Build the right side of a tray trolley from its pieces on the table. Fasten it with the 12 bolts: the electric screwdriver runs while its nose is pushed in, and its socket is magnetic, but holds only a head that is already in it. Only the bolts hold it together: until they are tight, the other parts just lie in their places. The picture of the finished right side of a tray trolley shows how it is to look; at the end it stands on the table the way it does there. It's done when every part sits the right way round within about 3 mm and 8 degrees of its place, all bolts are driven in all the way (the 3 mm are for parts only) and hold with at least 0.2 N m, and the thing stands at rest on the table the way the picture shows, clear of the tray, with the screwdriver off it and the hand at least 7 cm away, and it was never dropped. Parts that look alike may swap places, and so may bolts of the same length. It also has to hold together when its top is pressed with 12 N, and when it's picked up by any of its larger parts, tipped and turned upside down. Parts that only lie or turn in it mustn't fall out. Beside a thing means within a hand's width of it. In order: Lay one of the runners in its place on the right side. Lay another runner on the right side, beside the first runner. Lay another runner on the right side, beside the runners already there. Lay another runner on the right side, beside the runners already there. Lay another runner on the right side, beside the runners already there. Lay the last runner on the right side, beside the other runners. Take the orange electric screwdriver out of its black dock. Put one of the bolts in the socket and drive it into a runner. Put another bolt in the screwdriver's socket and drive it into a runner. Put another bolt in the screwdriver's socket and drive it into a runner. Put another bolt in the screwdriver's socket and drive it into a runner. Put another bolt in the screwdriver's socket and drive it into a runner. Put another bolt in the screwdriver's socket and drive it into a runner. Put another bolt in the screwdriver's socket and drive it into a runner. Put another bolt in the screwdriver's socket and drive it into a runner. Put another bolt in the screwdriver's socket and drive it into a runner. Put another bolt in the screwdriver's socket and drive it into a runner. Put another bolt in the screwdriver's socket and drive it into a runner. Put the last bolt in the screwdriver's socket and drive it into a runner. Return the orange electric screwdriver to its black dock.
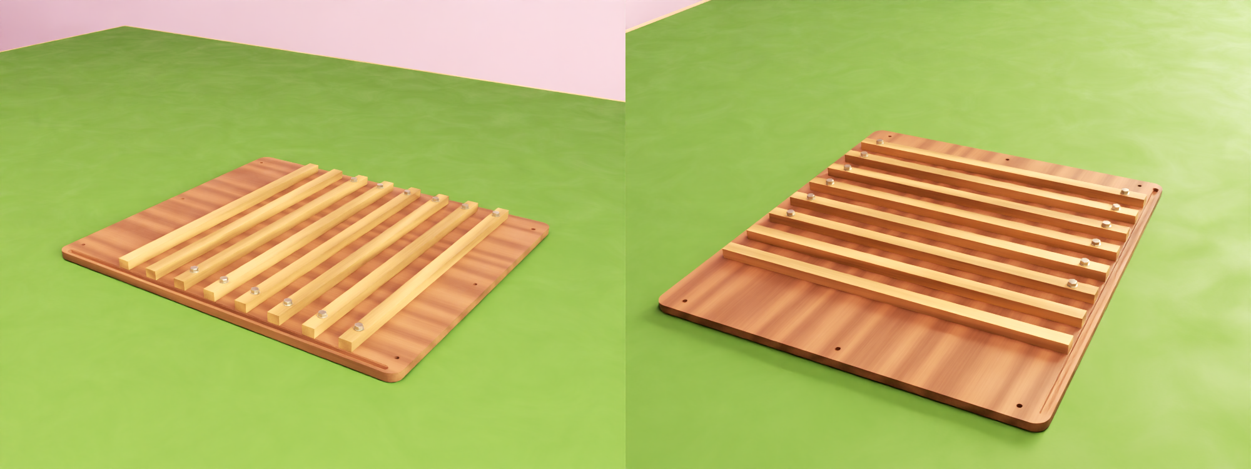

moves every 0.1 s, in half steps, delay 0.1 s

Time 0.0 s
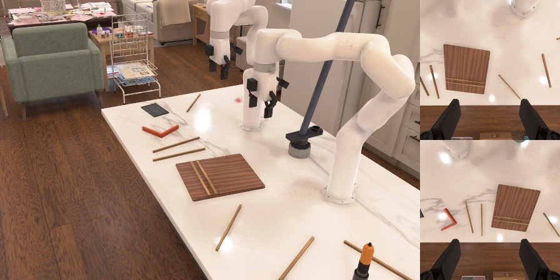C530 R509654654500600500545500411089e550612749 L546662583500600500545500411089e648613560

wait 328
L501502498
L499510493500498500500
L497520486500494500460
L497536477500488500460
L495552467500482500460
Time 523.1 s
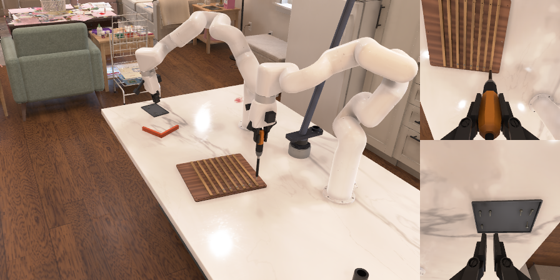C530 R430731760520597511444502583011e510624727 L549694593498600501589501545027e655613581

hold
hold
hold
hold
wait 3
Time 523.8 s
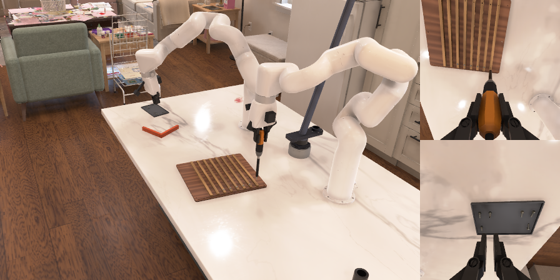C530 R430732760520597511443502582011e509625727 L549694593498600501589501545027e655613581

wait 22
R500502500 L500500500
R500510500500502500500 L500502500
R501520498500504500500 L499508502
R501536498500504500500 L498514504
R501544498500506500500 L498518504
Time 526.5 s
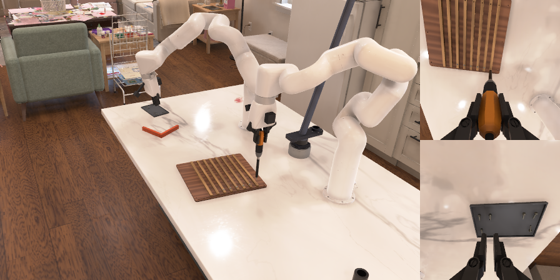C530 R430734760520597511445502584011e509625727 L549695593498600501589501546027e655612581

R505546498 L499516502
R501534498500504500500 L500514500
R501526498 L500510500
R500518500 L500506500
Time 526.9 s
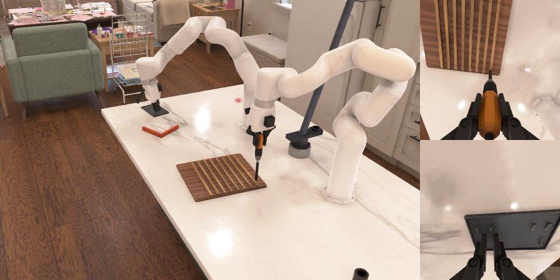C530 R430743760522597510448503585011e505628727 L549699593498600501589501545027e653612581

R499510502 L500504500
R500506500 L500504500
hold
hold
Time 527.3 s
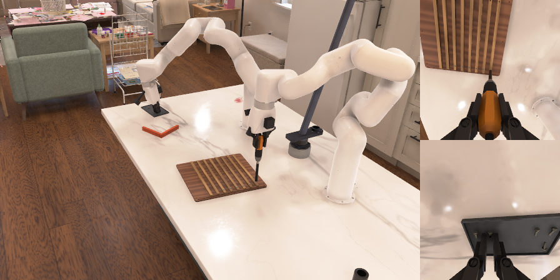C530 R430745760521597510448503585011e504630727 L549700593498600501589501545027e653612581

hold
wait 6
R500502500500500500489 L500500500
L500504500
L500508500
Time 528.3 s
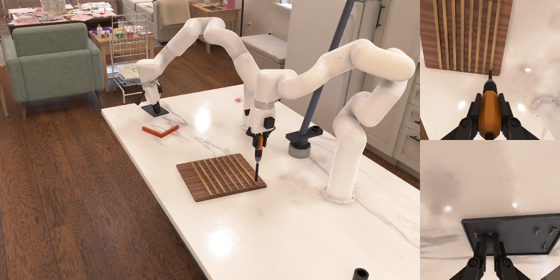C530 R430745760521597510448502585008e504629727 L549700593498600501589501545027e653612581

L502508501
L504506500
L505508498
L505512498
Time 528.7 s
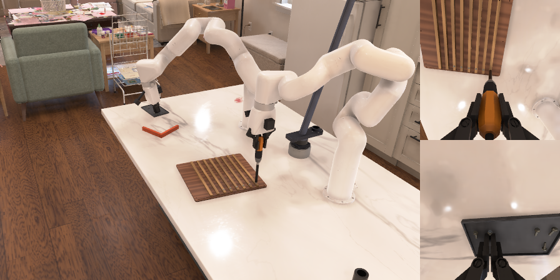C530 R430745760521597510448502585002e504630727 L549701593498600501589501545027e653612581

L505514498
L505514498
L504512500
hold
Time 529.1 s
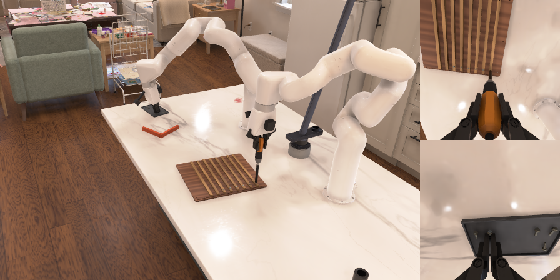C530 R430745760521597510448502585002e504630727 L550702593497600501589502545027e653612581

L504512500
hold
L505512498
hold
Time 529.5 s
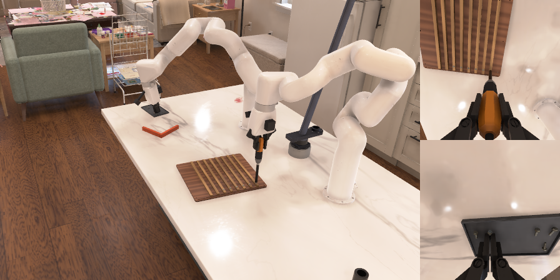C530 R430745760521597510448502585002e504630727 L550702593497600501589502545027e653612581

hold
hold
L504510500
hold
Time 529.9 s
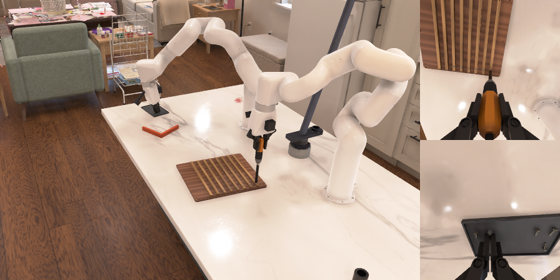C530 R430745760521597510448502585002e504630727 L550702593497600501589502545027e654612581

hold
hold
R501496498 L504512500
R503486499 L504514500
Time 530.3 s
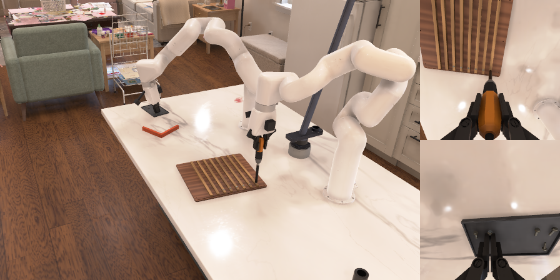C530 R430745760521597510448502585002e504630727 L550702593497600501589502545027e654612581

R500468500 L505516498
R499450502
R500442500 L506512501
R504438495497498501500 L506512501
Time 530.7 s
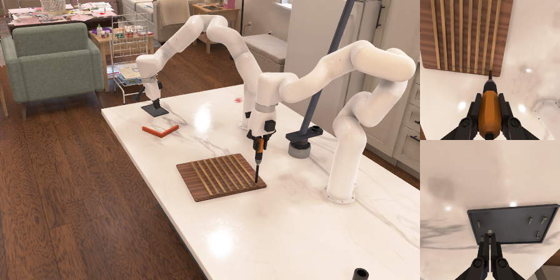C530 R430737760521597510448502585002e507627727 L550703593497600501589502545027e653612581

R513444486491494500500
R522456475485490500500
R533474460478486499500
R538486449473484501500
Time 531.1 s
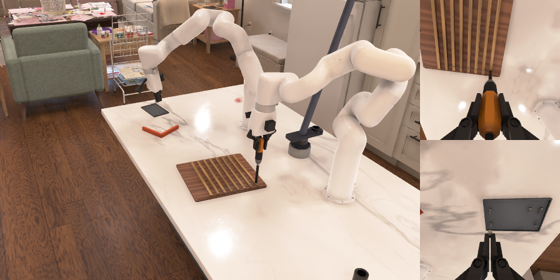C530 R434727756520598504443508582002e514621728 L550703593497600501589502545027e654612581

R547494442469482502500
R548496440468480504500
R550496441467480505500
R550496441467480505500 L505514498
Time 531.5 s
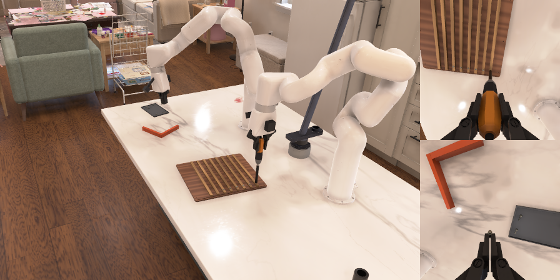C530 R445725741518597482430525567002e525615729 L550703593497600501589502545027e654612581

R549496443467482505500
R548494440468482508500
R549494443469482511500
R549494443469482511500
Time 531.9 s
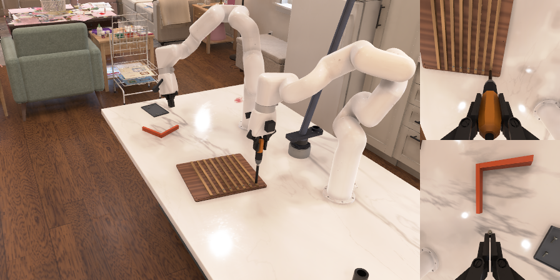C530 R454724730517592465422534552002e531613730 L550703593497600501589502545027e653612581

R546494444469482511500
R546494444468482512500
R544494443468484512500
R546494444468484512500 L504514500
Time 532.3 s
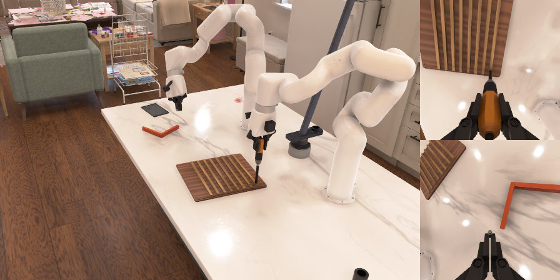C530 R464723718514584447412536533002e539610729 L550703593497600501589502545027e653612581

R549496443468484514500
R551494443469486517500
R551494443471486518500
R551494443471486518500
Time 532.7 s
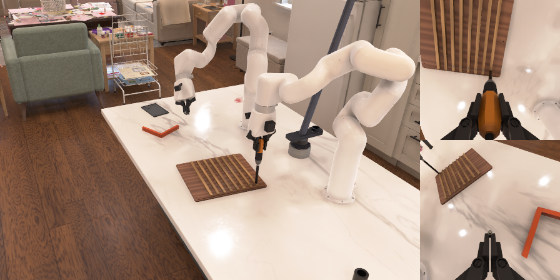C530 R476721704512570429405529512002e547609729 L550704593497600501589502546027e653612581

R551494442471488518500
R549492443470490520500
R548492445470490520500
R548490445470490520500
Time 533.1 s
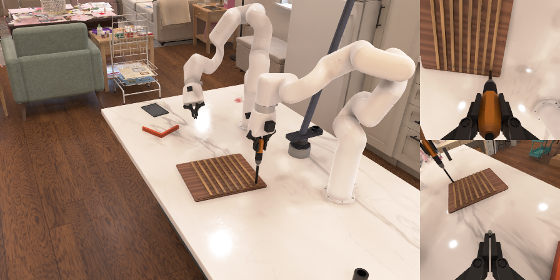C530 R485720693510556418402518500002e551609729 L550704593497600501589502546027e653612581

R546492448472492519500
R540494454475494517500
R530496465481496514500
R520498478487496510500
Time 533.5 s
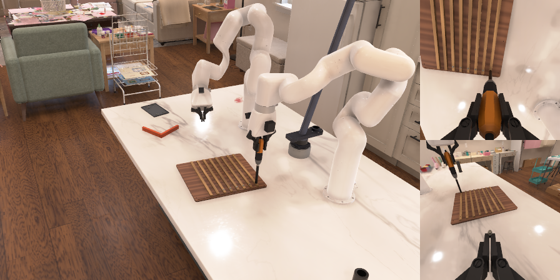C530 R495718682509540409400503492002e553609728 L550704593497600501589502546027e653612581

R512498488491498505500
hold
hold
hold
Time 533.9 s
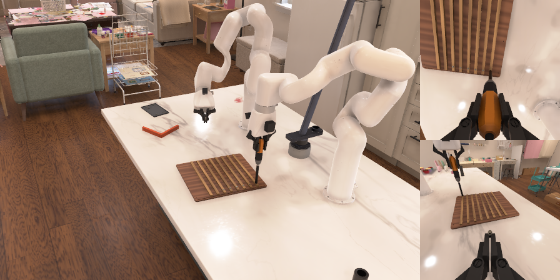C530 R497718680508536407400500491002e552609728 L550704593497600501589502546027e653612581

hold
hold
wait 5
R500500496502498501500 L504508500
R498500490502496501500 L503502499
